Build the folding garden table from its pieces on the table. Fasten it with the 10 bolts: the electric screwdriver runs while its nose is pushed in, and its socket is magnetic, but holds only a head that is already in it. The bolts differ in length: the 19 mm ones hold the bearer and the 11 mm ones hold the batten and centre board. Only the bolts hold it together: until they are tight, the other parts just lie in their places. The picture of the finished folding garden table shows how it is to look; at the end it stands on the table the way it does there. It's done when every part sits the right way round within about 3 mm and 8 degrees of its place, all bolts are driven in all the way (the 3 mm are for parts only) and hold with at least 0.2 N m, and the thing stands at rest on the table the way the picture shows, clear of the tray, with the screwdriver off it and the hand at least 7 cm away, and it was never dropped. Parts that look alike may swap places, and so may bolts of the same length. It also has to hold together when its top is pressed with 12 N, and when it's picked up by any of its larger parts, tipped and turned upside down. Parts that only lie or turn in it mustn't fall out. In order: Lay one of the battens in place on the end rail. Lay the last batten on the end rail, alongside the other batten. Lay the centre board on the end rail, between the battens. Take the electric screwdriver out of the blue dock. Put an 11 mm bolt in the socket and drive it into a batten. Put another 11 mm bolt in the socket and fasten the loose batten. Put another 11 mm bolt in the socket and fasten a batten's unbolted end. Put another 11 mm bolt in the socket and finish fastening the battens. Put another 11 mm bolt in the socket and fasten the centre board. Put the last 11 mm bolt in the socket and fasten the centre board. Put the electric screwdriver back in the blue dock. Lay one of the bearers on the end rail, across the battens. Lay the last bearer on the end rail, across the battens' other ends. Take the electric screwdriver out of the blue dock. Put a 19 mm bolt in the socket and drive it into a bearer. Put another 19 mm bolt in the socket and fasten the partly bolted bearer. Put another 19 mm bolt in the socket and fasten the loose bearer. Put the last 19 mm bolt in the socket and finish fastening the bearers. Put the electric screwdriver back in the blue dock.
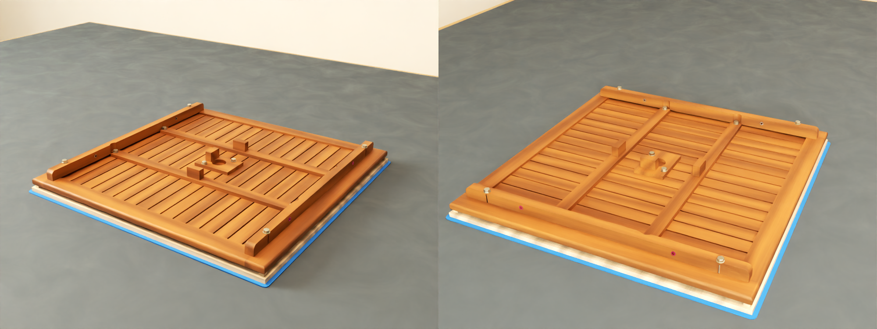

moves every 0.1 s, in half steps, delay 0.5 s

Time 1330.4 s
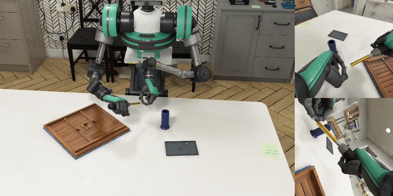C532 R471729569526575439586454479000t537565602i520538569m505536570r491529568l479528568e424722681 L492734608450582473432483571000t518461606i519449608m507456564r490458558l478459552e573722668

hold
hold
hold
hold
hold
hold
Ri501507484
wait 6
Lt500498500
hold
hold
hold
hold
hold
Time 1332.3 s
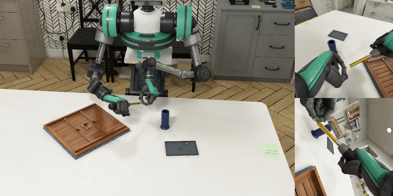C532 R471729570525576440587455479000t536565602i520538569m505536570r491529568l479528568e424722681 L492734608450582473432483571000t518461606i519449608m507456564r490458558l478459552e573722668

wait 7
Ri502507485
hold
hold
hold
hold
Ri501507484
R503498502498498496500
R509500504495496492500
R511500505494496491500
R510498507493496493500l499513477
R507498507
R506500506 L500498500
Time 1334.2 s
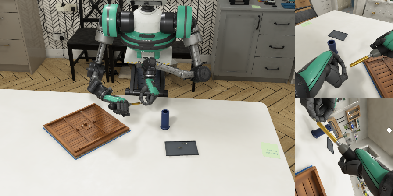C532 R471729570525576440587454479000t537565602i520538569m505536570r491529568l479528568e424722681 L492734608450582473432483571000t518461606i519449608m507456564r490458558l478459552e573722668

R505500503
R503498502i500507485
R502498504l498512477
hold
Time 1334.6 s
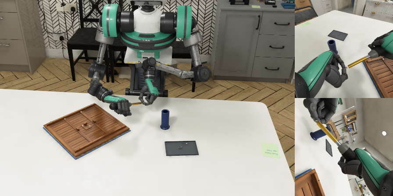C532 R473729571531571437584449484000t537565602i520538569m505536570r491529568l479528568e425724682 L492734608450582473432483571000t518461606i519449608m507456564r490458558l478459552e573722668

R500502504507502504500
R496502502512506510500
R493502503515508514500t498508495
R492502505515508517500
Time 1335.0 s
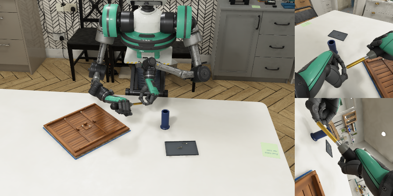C532 R474729571531571437584449484000t536565602i520538569m505536570r491529568l479528568e426724683 L492734608450582473432483571000t518461606i519449608m507456564r490458558l478459552e573722668

R491502506515508517500
R491502506515508517500i501507484e499496490
R495500504511506512500
hold
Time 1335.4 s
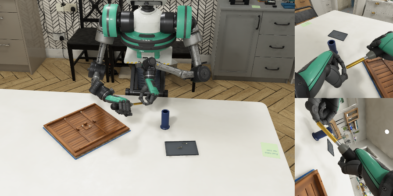C532 R473730572528574439586452481000t536565602i520538569m505536570r491529568l479528568e425724683 L492734608450582473432483571000t518461606i519449608m507456564r490458558l478459552e573722668

hold
hold
Rt497507496
hold
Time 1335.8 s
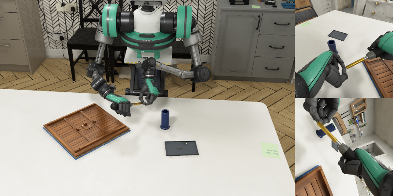C532 R471732573516582445589464472000t537565602i520538569m505536570r491529568l479528568e423723681 L492734608450582473432483571000t518461606i519449608m507456564r490458558l478459552e573722668

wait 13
Ri502507484
hold
hold
hold
hold
hold
Ri501507485
hold
hold
hold
hold
hold
Rr499513480
hold
Ri500507484
hold
hold
hold
hold
hold
hold
hold
Ri501507484
Rt498506496
Rr498512480
Rl498513478
hold
hold
hold
hold
hold
hold
hold
Rt497507497
hold
hold
hold
Rt497507495
hold
hold
hold
hold
Ri502507484
hold
hold
hold
hold
hold
Ri501507485
hold
hold
hold
hold
hold
Rt498507496
Ri500507484
hold
hold
hold
hold
hold
hold
Ri501507484l499513477
hold
Lt500499500i500502499
Lt500501500i500499500
hold
Rl498512477 Lt500502500i500498500
Lt500503500i500497500
Rt497507496 Lt500504500i499496500
Lt500505501i499492500m500501505r500500502l500500502
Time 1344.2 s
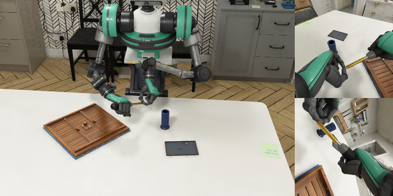C532 R471732573513584447590467470000t537565602i520538569m505536570r491529568l479528568e424722681 L492734608450582473432483571000t518461606i519448608m507456564r490458558l478459552e573722668

Lt500503500i499494500m500500506l500500503
Lm500500506r500503504l501502505
Lm499500505r500502504l500501503
Lm499500502r500500503
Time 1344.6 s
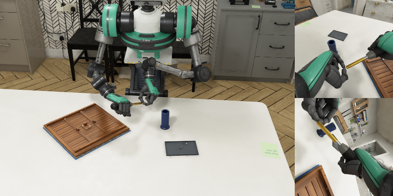C532 R471732573513584447590467470000t537565602i520538569m505536570r491529568l479528568e424722681 L492734608450582473432483571000t518463606i519446608m507456564r490458558l478459552e573722668

Lm500500502r500499503l500500502
R498496499 L501500503r500500502
R497496498 Lm500500502r500500502
R489492491 L505500503r500501501
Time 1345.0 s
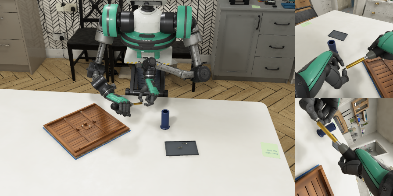C532 R471732573513584447590467470000t536565602i520538569m505536570r491529568l479528568e424722681 L492734608450582473432483571004t518467606i518439608m507456571r490460561l478460557e573722668

R484486485 L509500504502502501500i500501500l501501501
R476480478500502500500 L517488499506504506500t500499499i500502499
R473480475500504504500 L524472492511508512500t500496498i500504498m500500497r500499498l501500498
R475474484495508511500 L535454482515514517500i501504498r500500497
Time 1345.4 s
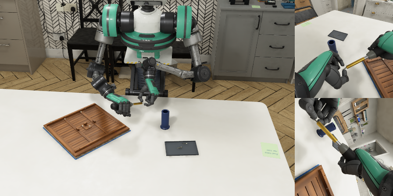C532 R471732573513584447590467470000t536565602i520538569m505536570r491529568l479528568e424722680 L493734608450582473432483571004t518467606i518439608m506457573r490459565l478460559e573722668

R482470498492514519500i502507485 L542444475519518522500t500497499m500500497r500500497l501500497
R490464512491520525500 L547440471520522525500t500502502i500498502m500500502r500500502l500500502
R494464520489522528500 L545442472517522525500t500502502i499497502r500500502l500500502
R495464523488524530500 L544446469513524525500i499498501r500500502l500500502
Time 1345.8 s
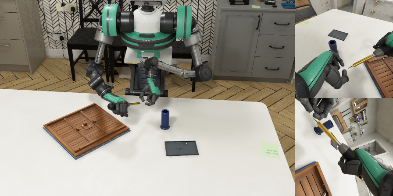C532 R468730570513584447589467470000t536565602i520538569m505536570r491529568l479528568e423721678 L494733609449582475433480572004t518467606i518440608m506457574r490460566l479461560e575721669

R495464523488524530500m499508483 L541454462509528523500r500500501
R493464522488524530500 L544462454503532521500e533478493
R495466523488522530500i501507484 L543470452499532521500
R493468522488524530500 L545480453492530519500
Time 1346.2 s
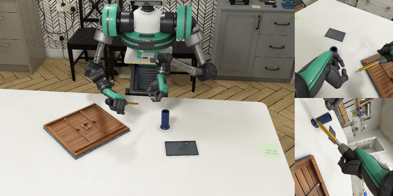C532 R463723569496581442590477462000t536565602i520538569m505536570r491529568l479528568e421720677 L502721604434575494448460576000t518464606i519442607m506457572r490460564l479461558e582718668

R490468522489524528500m500508483e522510502 L542488453487530516500
R489472524489526528500t498507496r498513481 L541500451482530510500
R486474525489526528500 L538512448476528504500
R486476525489528528500i500507484 L535520446474526500500
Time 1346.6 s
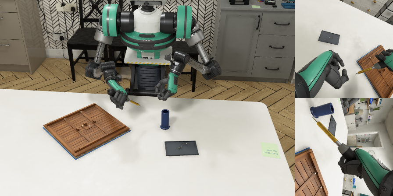C532 R461716573470571437586491449000t536565602i520538569m505536570r491529568l479528568e422721680 L511712597424564511471450582002t518466606i518440608m506457574r490460566l479461559e588715667

R484478525490528527500 L533524445471524498500
R484480525492528528500 L530528446470522495500
R482480524492528528500 L528536446469518489500
R478484526492530528500 L524540449468512487500
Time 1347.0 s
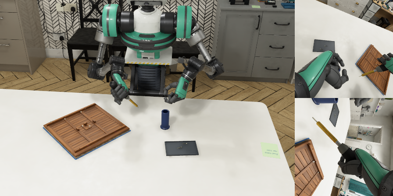C532 R458710577446557438576502435000t537565602i520538569m505536570r491529568l479528568e425723681 L519711587422558523494456590002t518466606i518440608m506457574r490460566l479461559e592712666

R470486528493530526500 L524542449466510483500
R462492530495532526500 L523540450468506479500
R455494533496532524500r498513482 L520540454472502477500
R447500537498532522500 L517538456477494473500
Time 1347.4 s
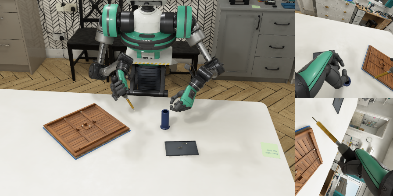C532 R453705583426540446562510422000t537565602i520538569m505536570r491529568l479528568e427724681 L526716576427564524509475596002t518466606i518440608m506457574r490460566l479461559e592710663

R441502543500532522500 L513536458482490469500
R431504551502534518500i501507484 L509532460484486466500
R426504559506532516500 L508528465487484465500
R423504567507530512500 L506522468491482466500
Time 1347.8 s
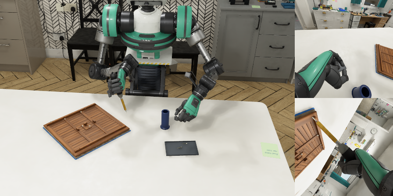C532 R446702589410522462542514410000t537565602i520538569m505536570r491529568l479528568e428724681 L531725565437577513514495599002t518466606i518440608m506457574r490460566l479461559e590710661

R424502573506526509500e474506552 L503516473497480467500
R428496575506522506500t497508495e486510565 L499512476501480465500
R429490576507520504500e502514575 L498510477503480466500
R431482577505518503500e500508574 L499510480503480466500
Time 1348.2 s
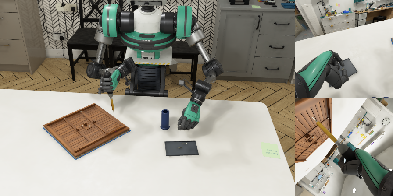C532 R436702597403510480522518404000t537565602i520538569m505536570r491529568l479528568e424724684 L534732557452588501509504600002t518466606i518440608m506457574r490460566l479461559e589709659

R434480576503516502500e504508574 L500512481505480467500
R446488565502514501500 L498518484504482472500
R462508547501510498500m500508483 L498528489503488481500
R480520527r498513483 L499532494500494488500
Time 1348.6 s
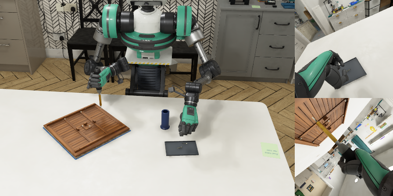C532 R419702614400503499502522403000t537565602i520538569m505536570r491529568l479528568e419725694 L536737550477597494496505600002t518466606i518440608m506457574r490460566l479461559e584708654

R492526512 L499530497
R501520503500502500500 L500520500
R502512501
R500506500
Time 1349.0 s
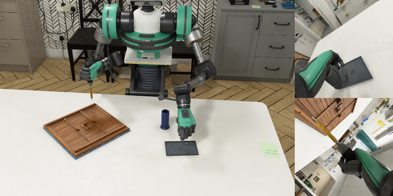C532 R407699628400501509492524403000t537565602i520538569m505536570r491529568l479528568e419726709 L536740547498600495484505599002t518466606i518440608m506457574r490460566l479461559e577706647

hold
R500498500499500497500t497507495
hold
hold
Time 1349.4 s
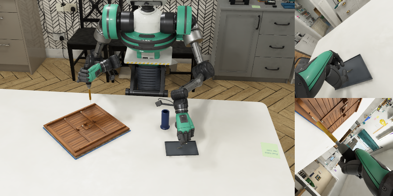C532 R405703630401501510490524403000t537565602i520538569m505536570r491529568l479528568e417725714 L537745546501600495483505598002t518466606i518440608m506457574r490460566l479461559e574707647

hold
Rl498512478
hold
Rt497507497
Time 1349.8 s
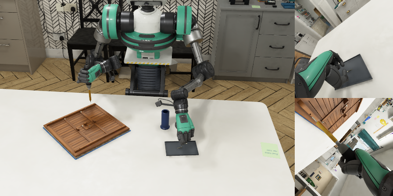C532 R405704630401502511490524403000t536565601i520538569m505536570r491529568l479528568e417725715 L537745546501600495483505598002t518466606i518440608m506457574r490460566l479461559e574707647

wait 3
Rr498514483
hold
hold
Rt498507495
hold
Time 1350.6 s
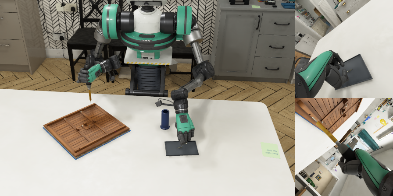C532 R405704630401502511490524403000t536565602i520538569m505536570r491529568l479528568e417725715 L537745546501600495483505598002t518466606i518440608m506457574r490460566l479461559e574707647

hold
Rr497514484
hold
Ri502507484l499513477
hold
hold
Rr498513483
hold
Ri501507485
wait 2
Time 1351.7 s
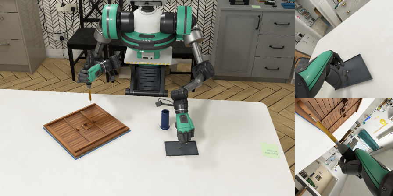C532 R405704630401502511490524403000t537565602i520538569m505536570r491529568l479528568e417725715 L537745546501600495483505598002t518466606i518440608m506457574r490460566l479461559e574707647

hold
Rl498512477
hold
Ri500507484
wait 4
Rr499513483
hold
hold
hold
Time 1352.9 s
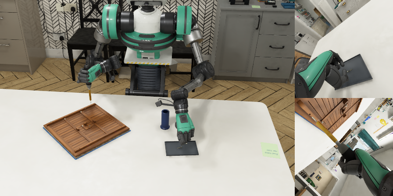C532 R405704630401502511490524403000t537565602i520538569m505536570r491529568l479528568e417725715 L537745546501600495483505598002t518466606i518440608m506457574r490460566l479461559e574707647

Ri501507484
Rr498513483
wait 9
Rt497507496
Rr497513483
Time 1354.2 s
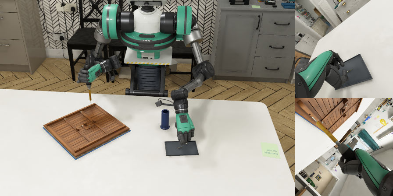C532 R405704630401502511490524403000t537565602i520538569m505536570r491529568l479528568e417725715 L537745546501600495483505598002t518466606i518440608m506457574r490460566l479461559e574707647

Rm500508482
hold
Rl498512478
L500502500
R502500501 L502506501
R502502501 L502514501
R500504500r498513483 L502522501500502500500
L500528500500504500500
R500504500 L502528501500504500500
L502524501
R500502500 L500518500500502500500
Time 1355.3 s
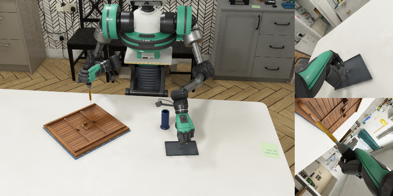C532 R405704630401502511490524403000t536565602i520538569m505536570r491529568l479528568e417725715 L537746546501600495483505598002t518466606i518440608m506457574r490460566l479461559e574707647

R500500500l498512477 L499514502
R500502500r499513482 L499512502
R502502501 L499510502
L500506500
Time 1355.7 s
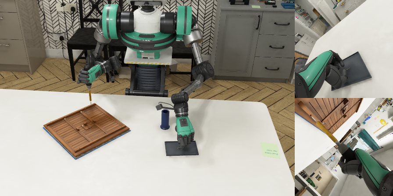C532 R405705630401502511490524403000t536565602i520538569m505536570r491529568l479528568e417725715 L537751546501600495485505599002t518466606i518440608m506457574r490460566l479461559e574708648

R502500501 L502504501
R500502500 L502504501
hold
R498502499r498513483 Lt500501501
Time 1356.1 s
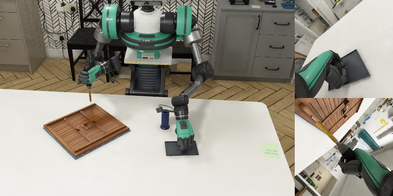C532 R405706630401502511490524403000t536565602i520538569m505536570r491529568l479528568e417725715 L537754546501600495485505599002t518466606i518440608m506457574r490460566l479461559e573709648

hold
hold
Rl499513477
hold
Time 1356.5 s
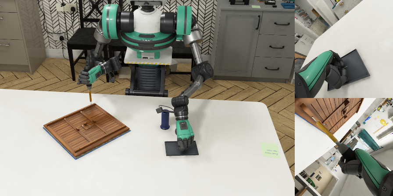C532 R405706630401502511490524403000t536565602i520538569m506536570r492529568l479528568e417725716 L537755546501600495485505599001t518465606i518440608m506457574r490460566l479461559e573709648

hold
hold
Rl498512477 Lt500501502i500500501
hold
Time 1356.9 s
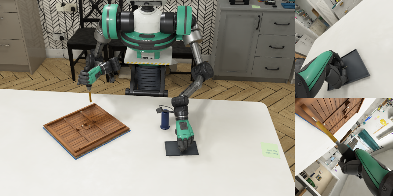C532 R405707630401502511490524403000t536565602i520538569m506536570r491529568l479528568e417725716 L537755546501600495485505599002t518465606i518440608m506457574r490460566l479461559e573709648

hold
Rr497513483
hold
Li500501500
R500500500 Lt500496500i501505500
R500504500
R501508498 L500504500i501505500
R501510498 Lt500498500i500505500
R502510501r498513483
R502510501 Lt500502500i499500500
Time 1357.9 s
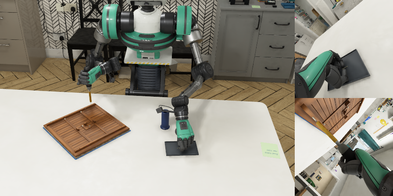C532 R405707630401502511490524403000t536565602i520538569m505536570r491529568l479528568e417725716 L537755546501600495485505599001t518465607i518441608m506457574r490460566l479461559e573709648

R500510500 Lt500499499i500501499r500500499
R501508498 Lt501497498i501503498m500500497r500500497l500500498
R501510498i502507484
R501510498 Lm500500497r500500497l501500497
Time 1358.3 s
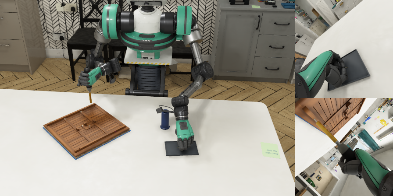C532 R405708630401502511490524403000t536565602i520538569m505536570r491529568l479528568e417725716 L537755546501600495485505599000t518461606i519447608m506457574r490460566l479461559e573709648

R500510500 Lt500498499i500503499m500500497r500500497
R502508501i501507484 Lm500500497l501499498
Rr499514483 Lm500500497r500500497l500500498
Lm500500497r500499498l500500498
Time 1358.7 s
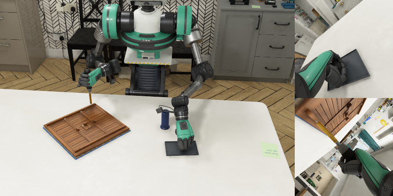C532 R405710630401502511490524403000t536565602i520538569m505536570r491529568l479528568e417725717 L537755546501600495485505599000t518461605i519448607m506457572r490460564l479461558e573709648

Lr500499498l500499498
Lm500499498
R503508499 Lr500499499l500499499
L500500500
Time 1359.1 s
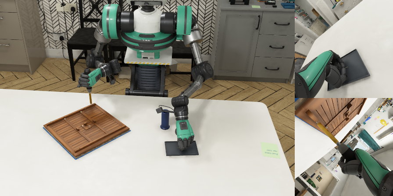C532 R405711630401503511490524403000t536565602i520538569m505536570r491529568l479528568e417725717 L537755546501600495485505599000t518461605i519448607m506457568r490460561l479460555e573709648

L500496500
L500492500t500497499
L501486498i501504498r499499499
Rr498513483 L501484498m500500499l500499499
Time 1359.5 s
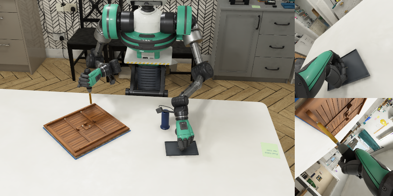C532 R405711630401503511490523403000t536565602i520538569m505536570r492529568l479528568e417725718 L537755546501600495485505599000t518461605i519449607m507456566r490459559l479460553e573709648

L500482500t501496499
L500480500r500499499
L500482500
R500506500 L501488498
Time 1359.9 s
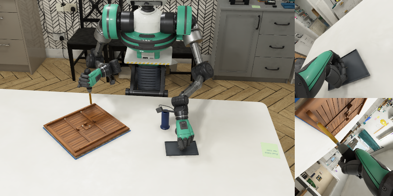C532 R405711630401502511490524403000t536565602i520538569m505536570r492529568l479528568e417725718 L537754546501600495485505599000t518461606i519449608m507456565r490458558l479459553e573709648

L500494500
R501506498
R503508499i500507484r498514483 Lr500501500
Rt498507496 Lm500500501
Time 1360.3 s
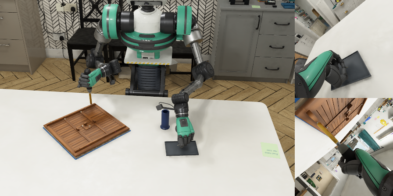C532 R405711630401502511490524403000t536565602i520538569m505536570r491529568l479528568e417725718 L537750546501600495485505599000t518461606i520449608m507456564r490457557l478458552e574708648

Lr500500501
Ri501507484
Rm500508483 Ll500501501
R503506499
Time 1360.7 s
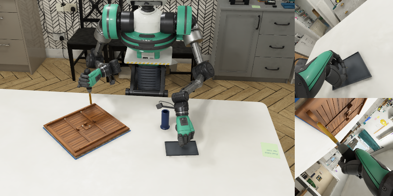C532 R405711630401502511490524403000t536565602i520538569m505536570r491529568l479528568e417725718 L537749546501600495485505599000t518461606i520449608m507456564r490457557l478458552e574708648

hold
hold
hold
R503508499
